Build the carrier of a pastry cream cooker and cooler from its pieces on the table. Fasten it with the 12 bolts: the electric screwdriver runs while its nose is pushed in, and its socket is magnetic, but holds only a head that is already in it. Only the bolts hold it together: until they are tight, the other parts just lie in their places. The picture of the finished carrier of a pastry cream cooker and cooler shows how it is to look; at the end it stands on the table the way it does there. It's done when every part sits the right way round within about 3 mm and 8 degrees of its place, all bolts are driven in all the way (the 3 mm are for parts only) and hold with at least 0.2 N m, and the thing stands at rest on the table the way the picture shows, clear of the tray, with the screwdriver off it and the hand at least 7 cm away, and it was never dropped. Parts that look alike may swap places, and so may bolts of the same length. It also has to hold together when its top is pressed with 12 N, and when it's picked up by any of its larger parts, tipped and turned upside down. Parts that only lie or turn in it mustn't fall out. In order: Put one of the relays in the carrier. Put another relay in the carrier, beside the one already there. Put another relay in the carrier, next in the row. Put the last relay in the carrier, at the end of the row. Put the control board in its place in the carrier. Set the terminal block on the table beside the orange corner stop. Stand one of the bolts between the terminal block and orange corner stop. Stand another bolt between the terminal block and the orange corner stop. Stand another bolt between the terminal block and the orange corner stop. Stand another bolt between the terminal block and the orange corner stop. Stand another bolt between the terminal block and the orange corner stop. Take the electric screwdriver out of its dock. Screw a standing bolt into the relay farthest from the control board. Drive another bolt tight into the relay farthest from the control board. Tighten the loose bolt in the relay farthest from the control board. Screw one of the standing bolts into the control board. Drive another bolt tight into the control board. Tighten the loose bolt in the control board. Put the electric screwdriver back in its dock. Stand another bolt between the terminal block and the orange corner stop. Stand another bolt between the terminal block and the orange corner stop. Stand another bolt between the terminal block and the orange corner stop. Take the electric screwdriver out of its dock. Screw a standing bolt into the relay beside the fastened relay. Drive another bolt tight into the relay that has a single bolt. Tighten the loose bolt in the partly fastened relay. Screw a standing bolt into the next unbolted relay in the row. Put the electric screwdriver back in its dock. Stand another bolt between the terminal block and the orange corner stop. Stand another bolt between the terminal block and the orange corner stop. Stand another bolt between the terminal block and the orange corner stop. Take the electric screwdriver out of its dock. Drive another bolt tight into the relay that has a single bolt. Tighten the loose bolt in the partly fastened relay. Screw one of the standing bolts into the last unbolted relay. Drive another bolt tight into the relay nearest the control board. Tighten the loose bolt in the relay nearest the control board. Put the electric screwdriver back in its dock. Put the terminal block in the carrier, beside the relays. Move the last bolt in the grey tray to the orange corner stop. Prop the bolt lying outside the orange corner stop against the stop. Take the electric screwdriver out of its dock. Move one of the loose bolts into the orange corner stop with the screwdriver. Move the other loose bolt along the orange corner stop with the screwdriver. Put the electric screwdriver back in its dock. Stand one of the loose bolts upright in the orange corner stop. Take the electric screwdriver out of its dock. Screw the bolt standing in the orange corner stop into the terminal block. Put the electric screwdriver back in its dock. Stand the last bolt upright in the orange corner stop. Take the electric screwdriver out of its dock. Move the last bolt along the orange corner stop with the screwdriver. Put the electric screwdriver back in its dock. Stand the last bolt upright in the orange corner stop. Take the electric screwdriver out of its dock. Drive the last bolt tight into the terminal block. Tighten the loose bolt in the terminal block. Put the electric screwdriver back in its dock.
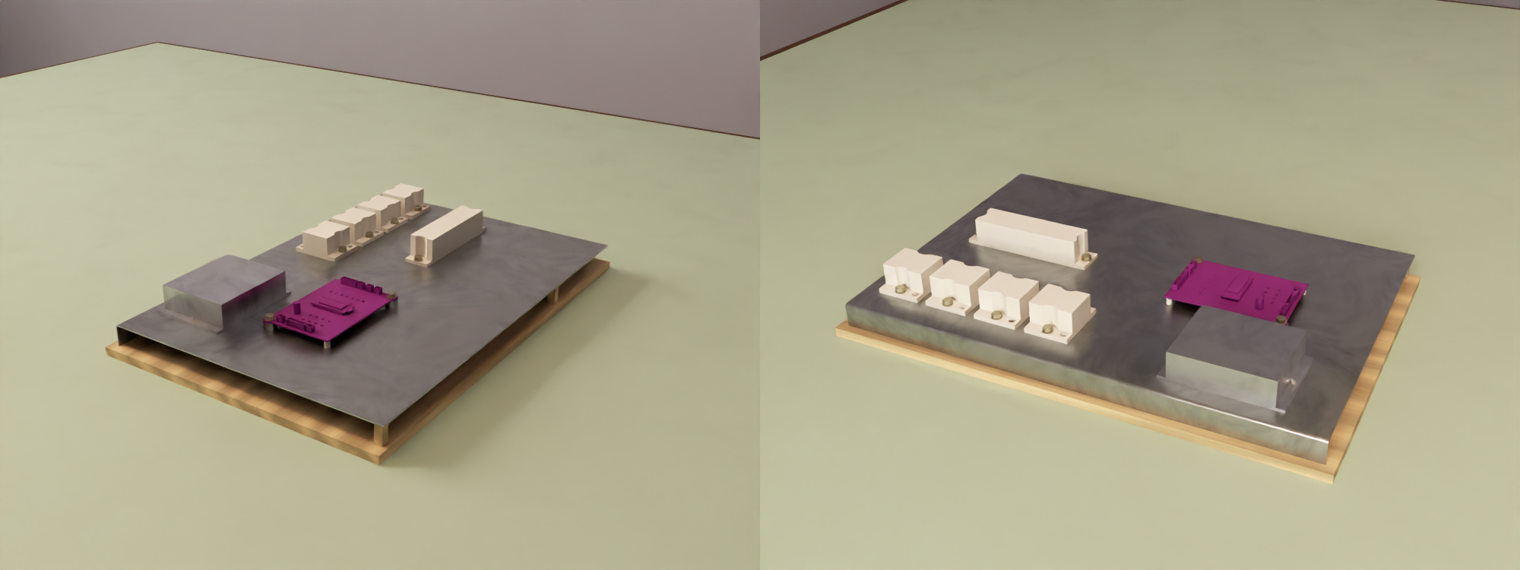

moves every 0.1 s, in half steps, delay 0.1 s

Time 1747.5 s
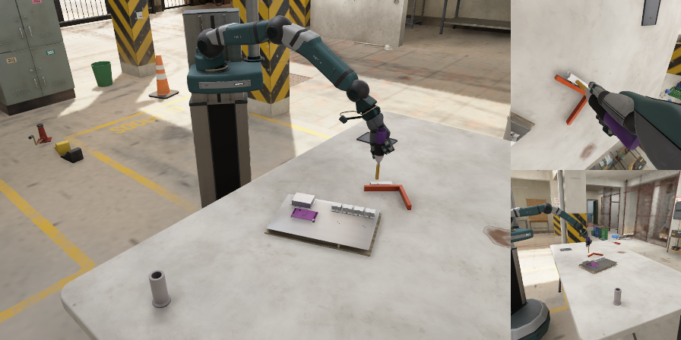C527 R606657574518551416559563551000t572592578i522550585m505542572e520567648

R503506494
R503504494
R503506496
R502506500
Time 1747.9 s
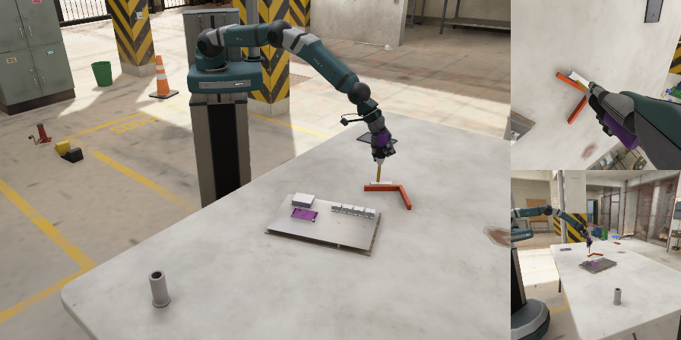C527 R607659572518551416559563551000t572592578i522550585m505542572e520571647

R500504502
R500500502
R500502502
R500502500502502500500
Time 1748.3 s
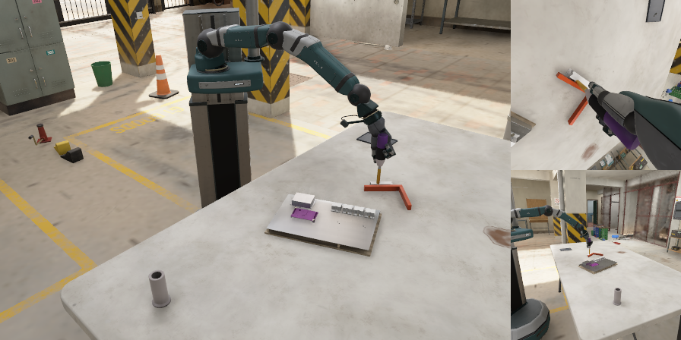C527 R607659572518551416559563550000t572592578i522550585m505542572e521572647

hold
hold
hold
hold
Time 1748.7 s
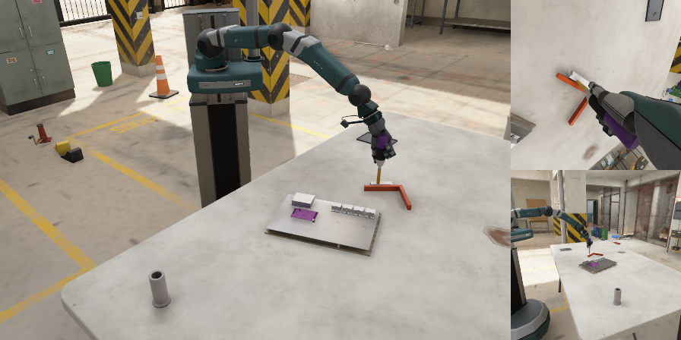C527 R607660572517552416559563551000t572592578i522550585m505542572e521572647

hold
hold
hold
hold
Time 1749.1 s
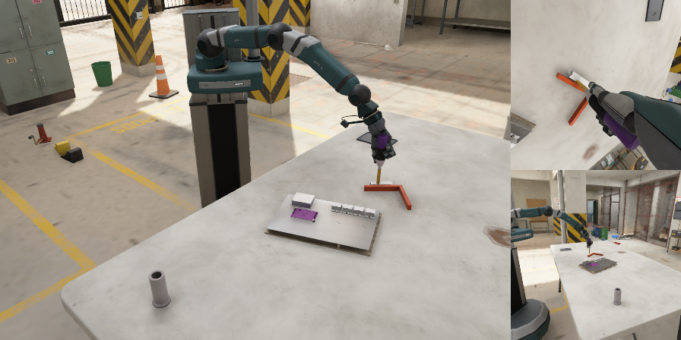C527 R607660572517552416559563551000t571592578i522550585m505542572e521572647

hold
hold
hold
hold
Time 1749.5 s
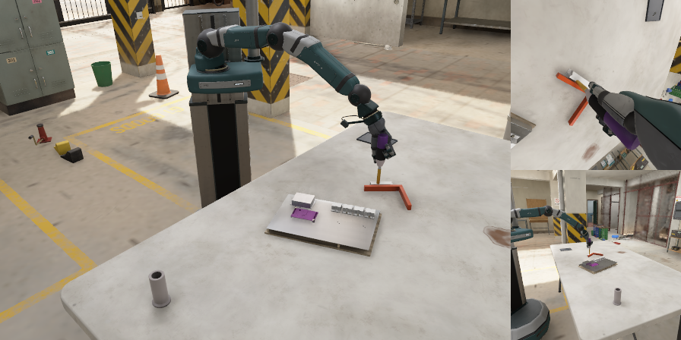C527 R607660572517552416559563551000t571592578i522550585m505542572e521572647

hold
R496500499
R494500499
hold
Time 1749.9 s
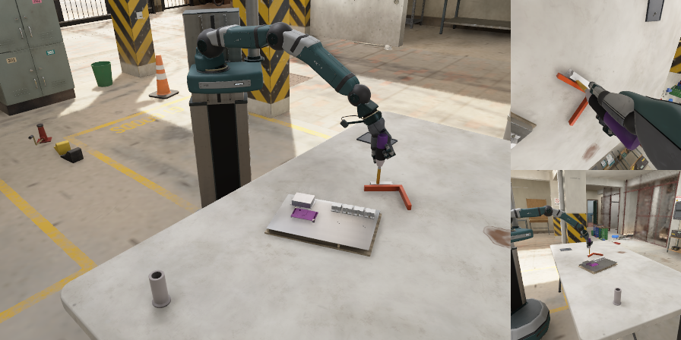C527 R606660572517552416559563550000t571592578i522550585m505542572e520572647

R500500498
R507500497
R509500497
hold
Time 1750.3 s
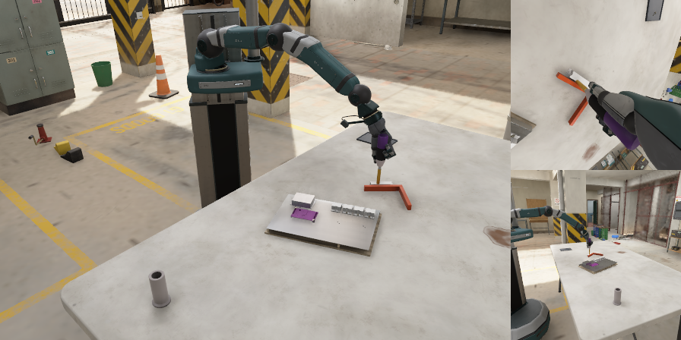C527 R607660571517552416559563551000t572592578i522550585m505542572e521573647

R498500500
R492500499
R492500499
R494500499
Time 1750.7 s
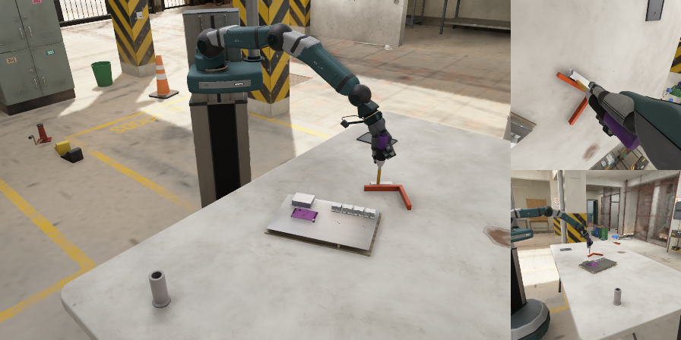C527 R606660571517552416559563550000t571592578i522550585m505542572e520572647

R500500498
R506496499
R508496499
hold
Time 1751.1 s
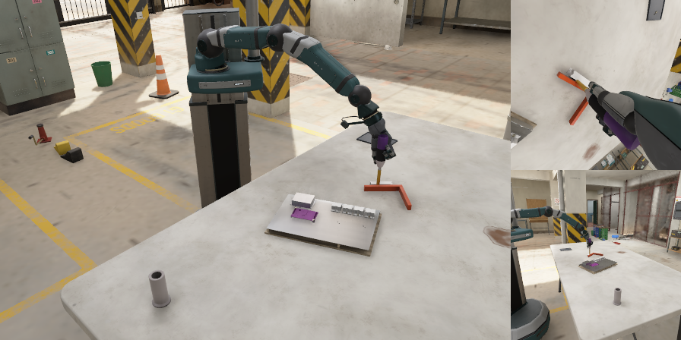C527 R607660571517551416559563550000t572592578i522550585m505542572e521573647

hold
R494496501
R489496502
R494498501
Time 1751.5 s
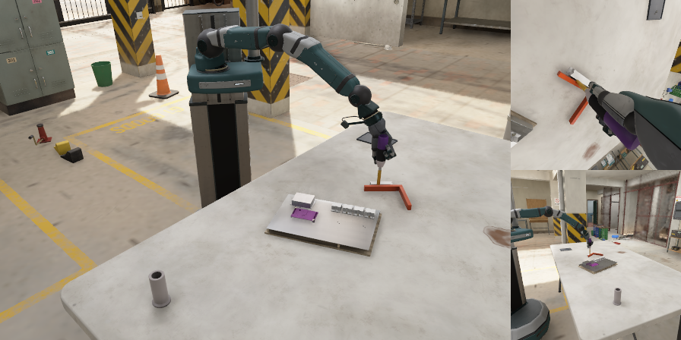C527 R606660570517551416559563550000t572592578i522550585m505542572e521573647

R500500500
R508500501
R508498501
R504498501
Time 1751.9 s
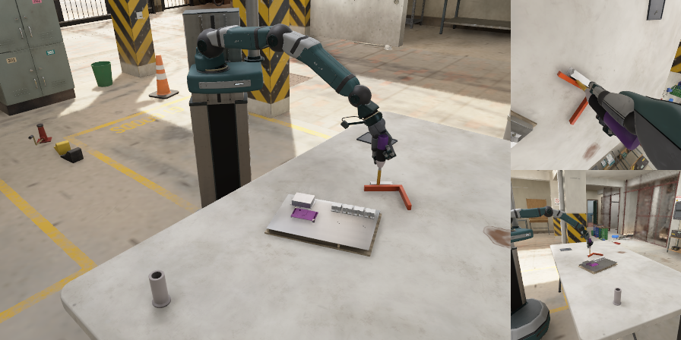C527 R607660570517551416559563550000t572592578i522550585m505542572e521574647

R500498502
R494498501
R492498501
R496498499
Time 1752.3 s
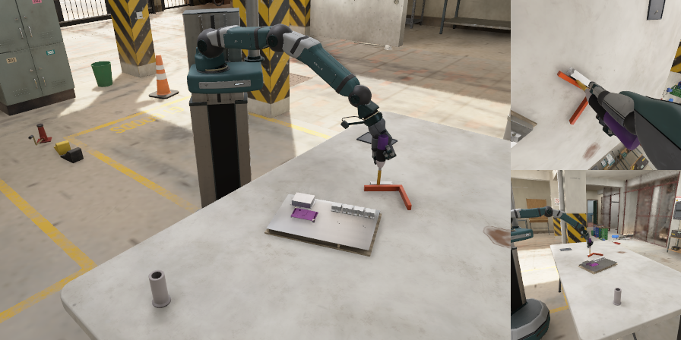C527 R606660570517551416559563550000t572592578i522550585m505542572e520573647

R502498498
R502498498
R500498498
hold
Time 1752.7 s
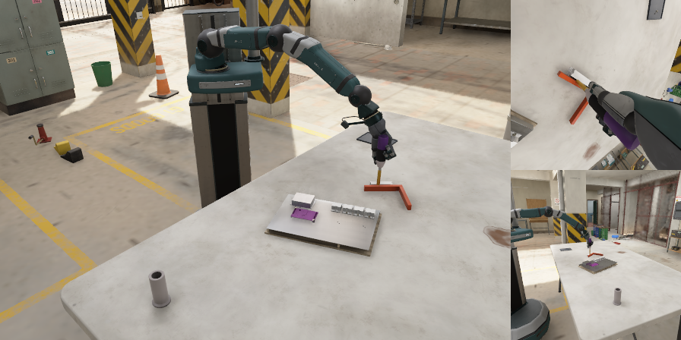C527 R607660570517551416559563550000t572592578i522550584m505542572e521574647

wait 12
R500498500
R499498504
R499496506
R499492504
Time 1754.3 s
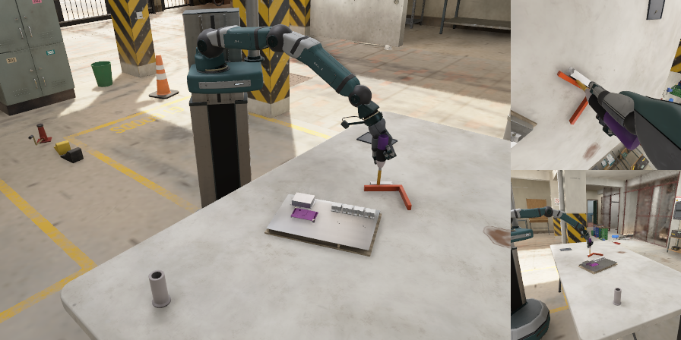C527 R607660570517551416559563550000t572592578i522550585m505542572e521573647

R500488502
R500488502
R500486502
R499484504
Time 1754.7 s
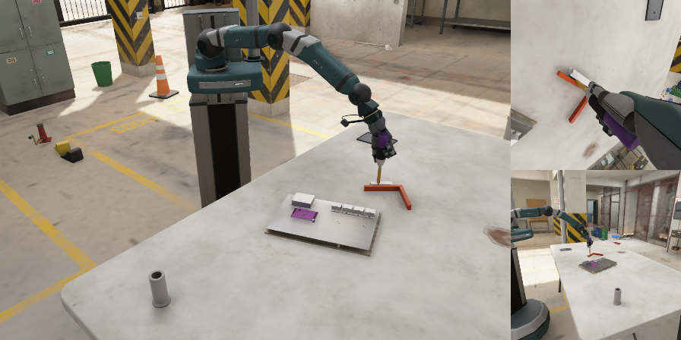C527 R607658570517551416559563550000t572592578i522550584m505542572e520572647

R498484512
R494484523500498500500
R494490523
R498498514
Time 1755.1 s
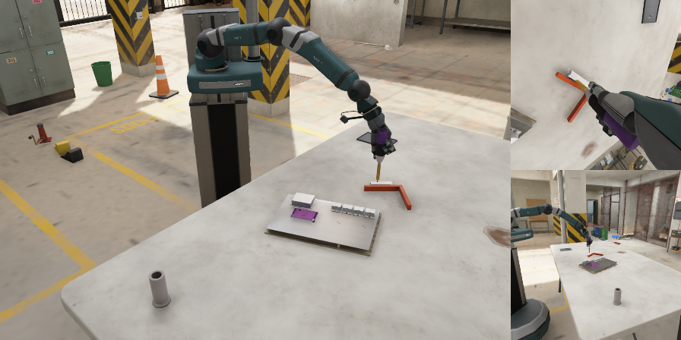C527 R606655573518551416559563551000t572592578i522550584m505542572e520565648

R501504504502500500500
hold
hold
hold
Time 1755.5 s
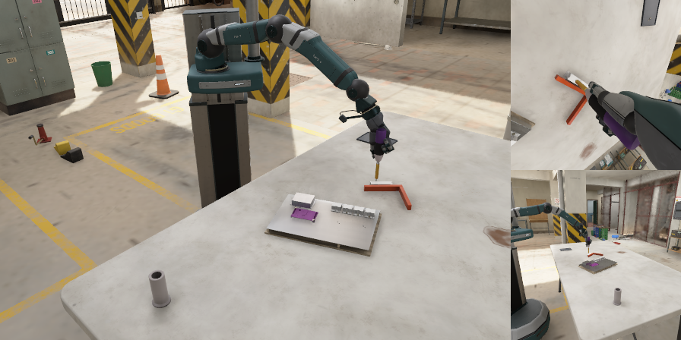C527 R606656574518551416559563551000t572592578i522550584m505542572e520566648

hold
hold
hold
hold
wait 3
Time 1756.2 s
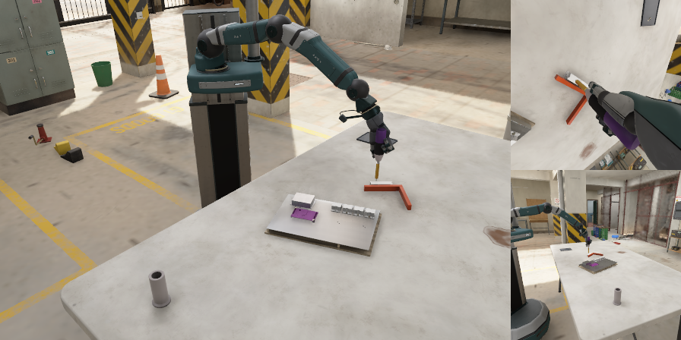C527 R606656574518551416559563551000t572592578i522550584m505542572e520566648

hold
hold
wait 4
R496492499
R488474488500502500500
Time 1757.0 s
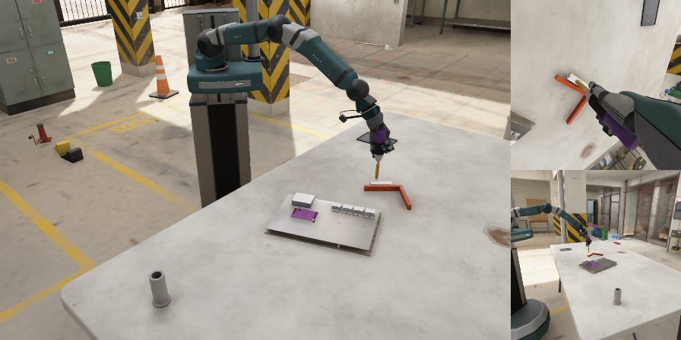C527 R606656574518551416559563551000t572592578i522550584m505542572e520565648

R476460472500506500500
R457458452502510500500
R444466436502514500500
R435482430502514500500
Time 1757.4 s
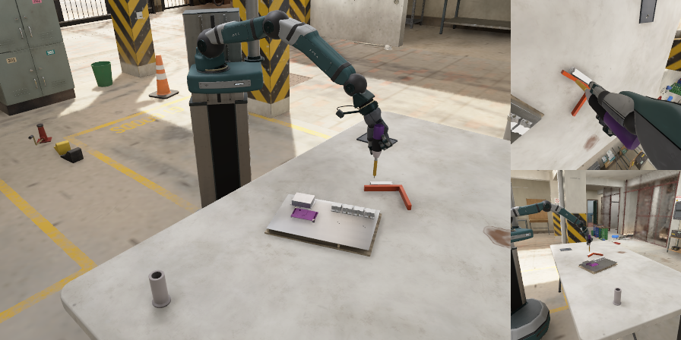C527 R599648566513551415561563547000t572592578i522550584m505542572e515560645

R429492429500514500500
R426498431500514500500
R425498429502516500500
R425500429502516500500
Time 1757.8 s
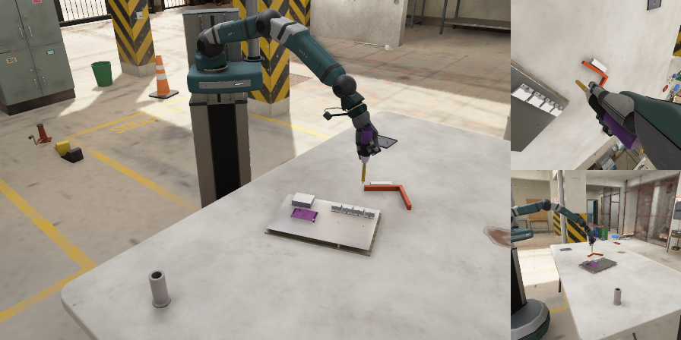C527 R585647552505551414566563541000t572592578i522550584m505542572e511560640

R425502429500514500500
R424504431500514500500
R427508437502514500500
R439520451502512500500
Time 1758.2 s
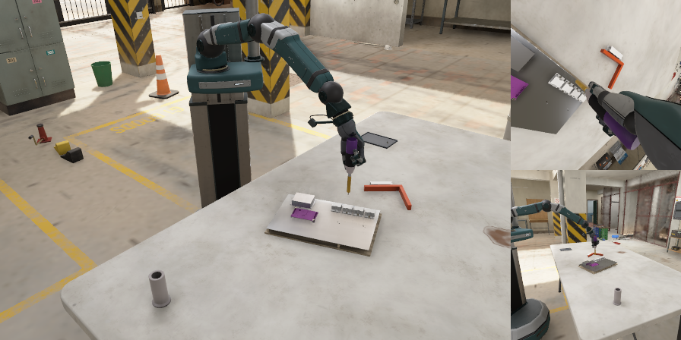C527 R569647537495551414570563534000t572592578i522550584m505542572e504562633

R455528466500508500500
R476530484500504500500
R493522495
R498512502
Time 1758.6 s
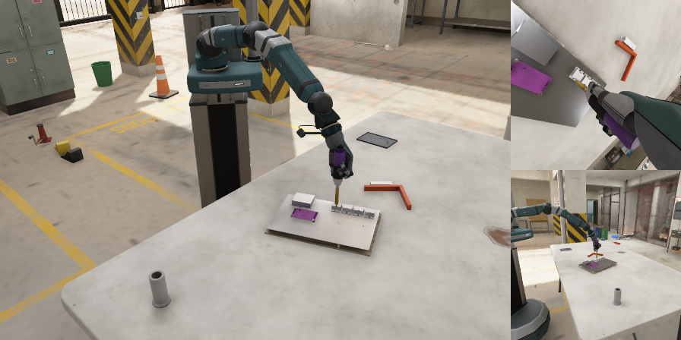C527 R559654529490551415572563529000t572592578i522550584m505542572e501569629

R500502502
hold
hold
hold
hold
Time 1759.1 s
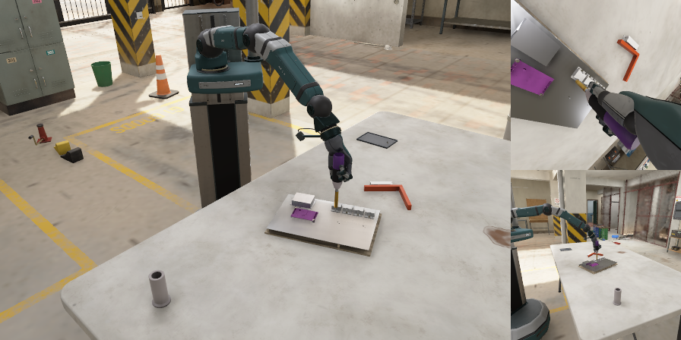C527 R558655529490551415572563529000t572592578i522550584m505542572e501569629

hold
hold
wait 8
R501498504
R501500504
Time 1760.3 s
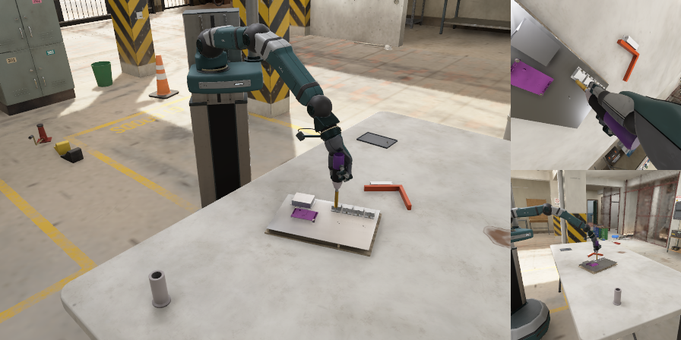C527 R559655529490551415572563529000t572592578i522550584m505542572e501569629

R501500504
hold
R502500502
hold
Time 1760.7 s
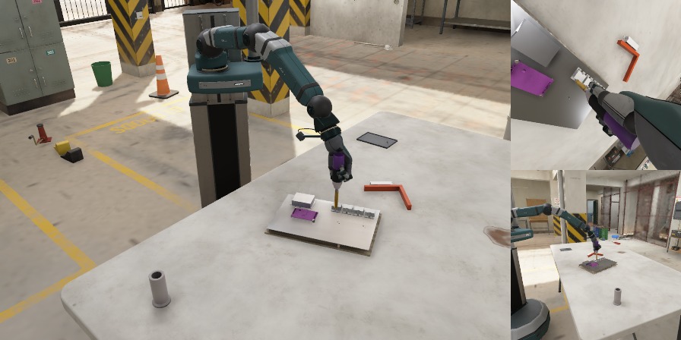C527 R559655529490551415572563529000t572592578i522550584m505542572e501569629

R499502504
hold
R502500502
R502500500
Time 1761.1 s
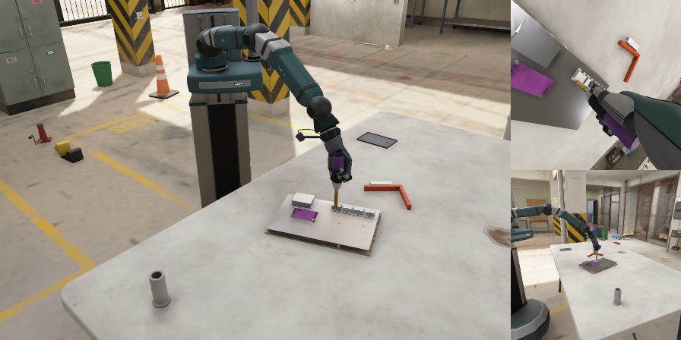C527 R558656529490551415572563529000t572592578i522550584m505542572e501569629

hold
R502500502
hold
hold
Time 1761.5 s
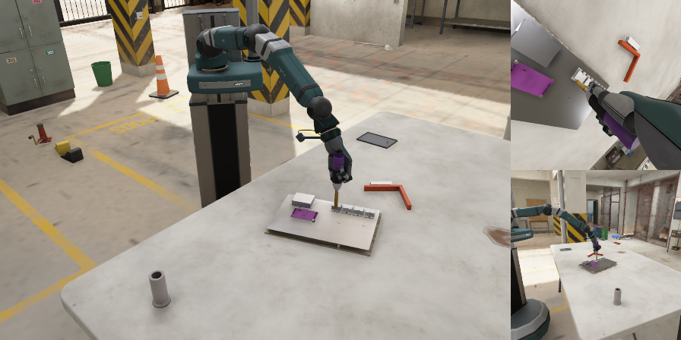C527 R559656529490551415572563529000t572592578i522550584m505542572e501569629

hold
hold
hold
hold
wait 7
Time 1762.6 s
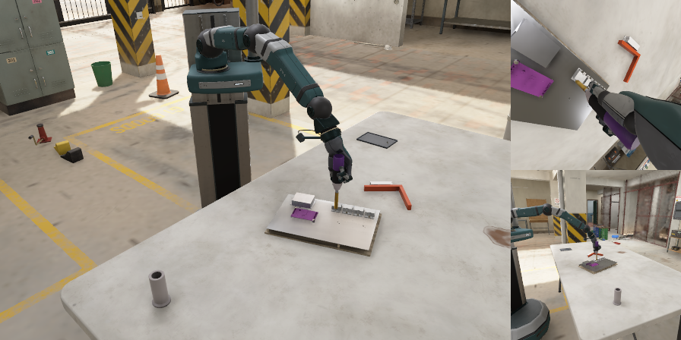C527 R559656529490551415572563529000t572592578i522550584m505542572e501569629

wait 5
R502502502
hold
hold
hold
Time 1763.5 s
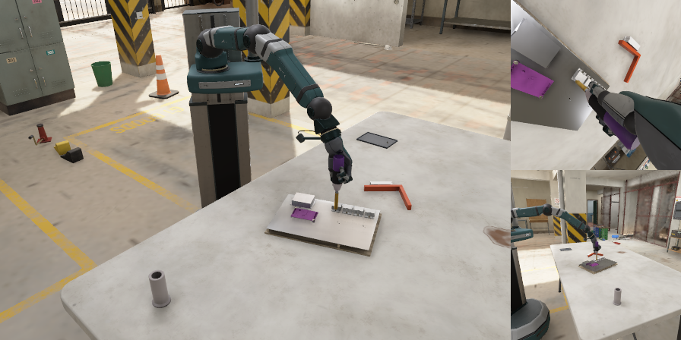C527 R559657529490551415572563529000t572592578i522550584m505542572e501570629

hold
hold
hold
hold
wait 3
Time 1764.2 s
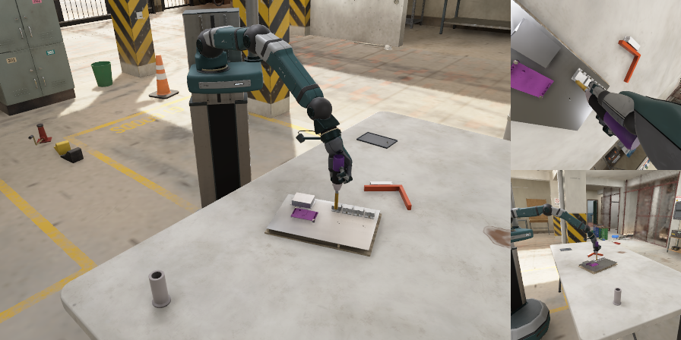C527 R559657529490551415572563529000t572592578i522550584m505542572e501570629

hold
hold
hold
hold
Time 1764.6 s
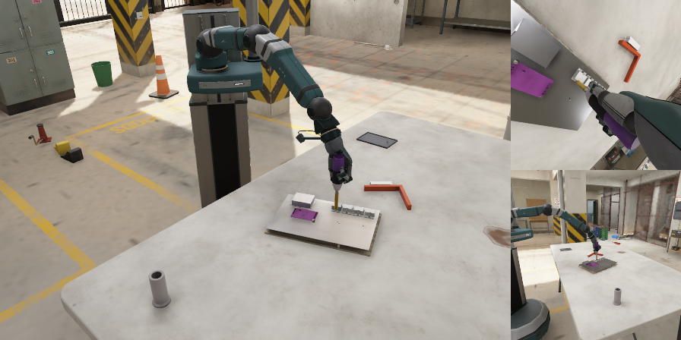C527 R559657529490551415572563529000t572592578i522550584m505542572e501570629

hold
R500500502
hold
hold
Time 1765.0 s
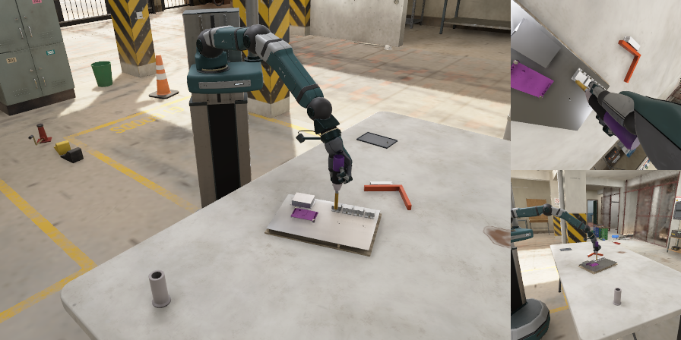C527 R559657529490551415572563529000t572592578i522550584m505542572e501570629

R502500502
hold
hold
hold
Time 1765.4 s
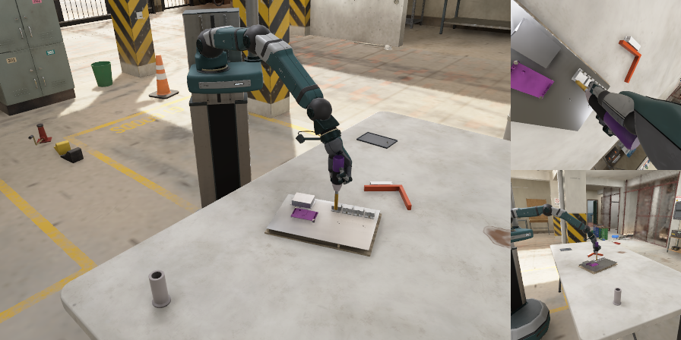C527 R559657529490551415572563529000t572592578i522550584m505542572e501570629

R500500502
hold
R500502500
hold
hold
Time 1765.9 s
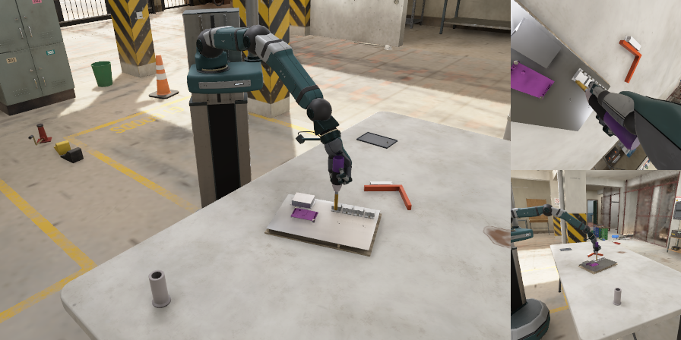C527 R559658529490551415572563529000t572592578i522550584m505542572e501570628

hold
hold
Ri500498494
hold
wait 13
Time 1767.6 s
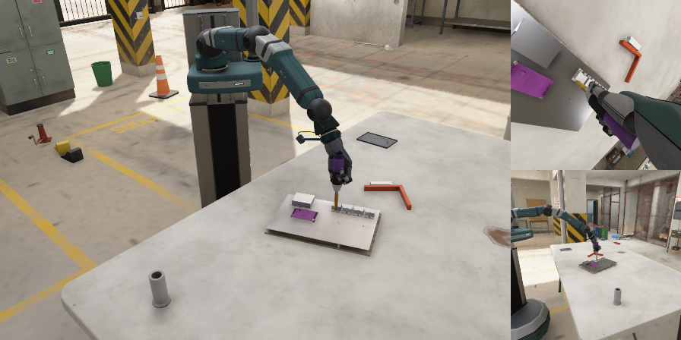C527 R559658529490551415572563529000t572592578i522550584m505542572e501571628

hold
hold
R500502500
R498502500
R498504500
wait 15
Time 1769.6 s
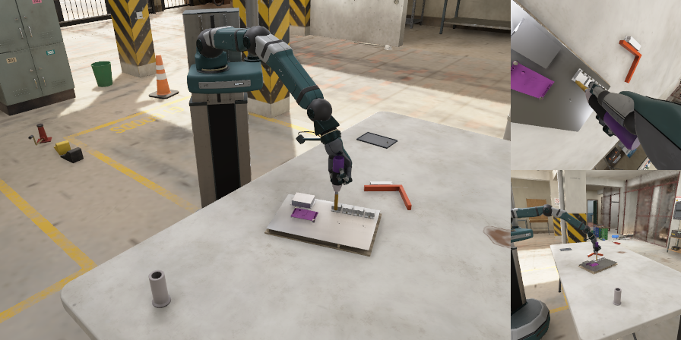C527 R559658529490551415572563529000t572592578i522550584m505541572e501571628

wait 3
R498504500
R498508500
R498510500
R498510498
R498510498
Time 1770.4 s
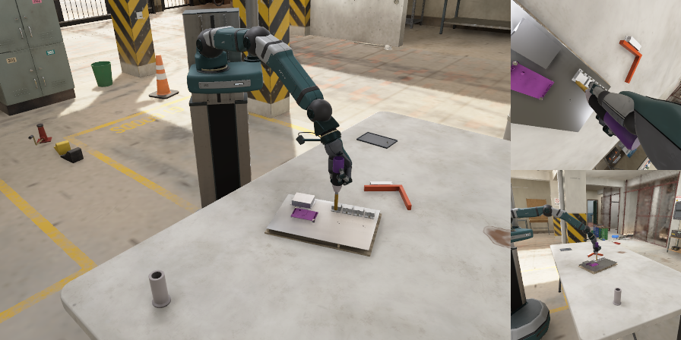C527 R559659529490551415572563529000t572592578i522549584m505541572e501571628

hold
hold
hold
R496510499
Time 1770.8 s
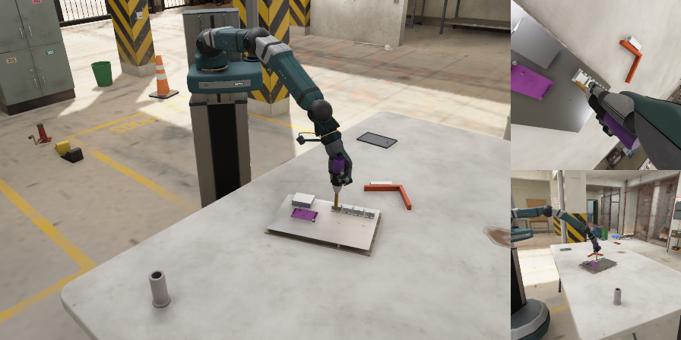C527 R559659529490552415572563530000t572592578i522549584m505541572e501572628

hold
hold
hold
hold
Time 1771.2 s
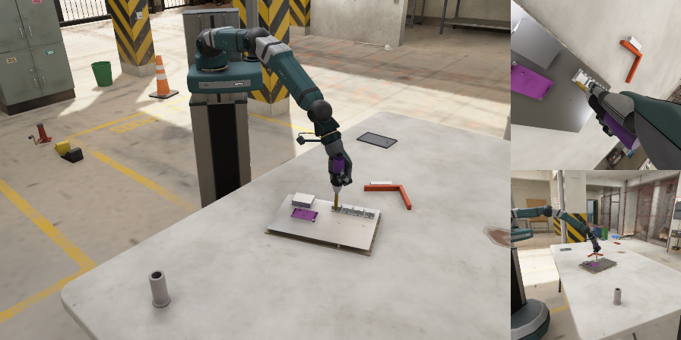C527 R559659529490552415572563529000t572592578i522549584m505541572e501572628

hold
hold
R496510497
hold
